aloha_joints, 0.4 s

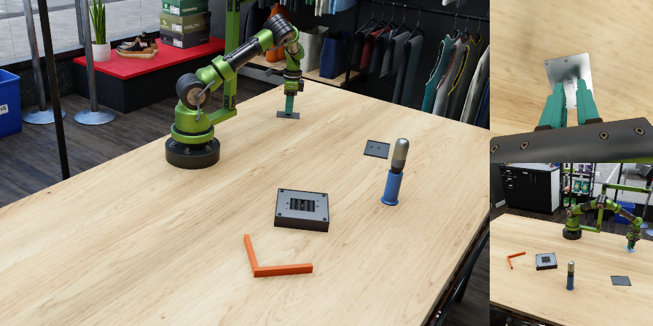R joints -56 54 47 85 -63 70 63, 39 493 25, 0 0 -100, -51 86 0, 19. Camera 931 -1023 732, -51 72 -48, 80 60 5
[-0.969, 0.949, 0.826, 1.486, -1.099, 1.230, 1.102, 0.20]

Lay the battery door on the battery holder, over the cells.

[-0.972, 0.963, 0.817, 1.489, -1.104, 1.210, 1.113, 0.20]
